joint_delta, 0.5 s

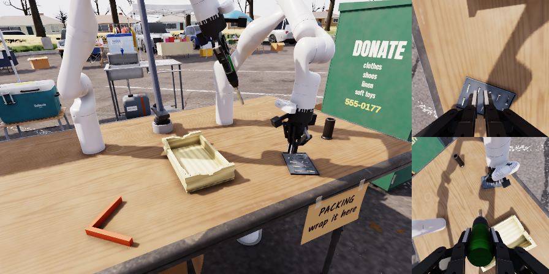R joints 55 27 20 66 -29 74 21, 421 145 363, 0 40 -92, 82 -52 -23, 33. L joints -19 46 -32 88 24 55 80, 569 319 89, -3 -5 -100, -99 16 2, 9. Camera 1073 -218 460, -83 35 -43, 41 91 -4

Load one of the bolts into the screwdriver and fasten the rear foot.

R499500500500499500501467 L487535497518585452620501
